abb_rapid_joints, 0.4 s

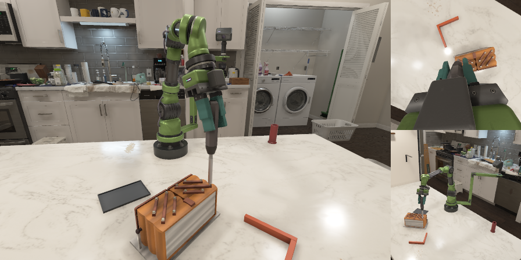R joints 14 13 -24 88 -4 74 -56, 406 -239 285, 35 -5 -94, -14 -99 0, 33. Camera 634 -599 417, -59 74 -33, 78 62 0
MoveAbsJ [14.3,12.7,-24.4,88.0,-3.9,74.1,-55.5], vmax, fine, tool0;
g_MoveTo 33.0;

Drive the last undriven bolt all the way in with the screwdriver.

MoveAbsJ [14.2,13.1,-24.4,88.4,-3.8,73.7,-55.0], vmax, fine, tool0;
g_MoveTo 0.5;
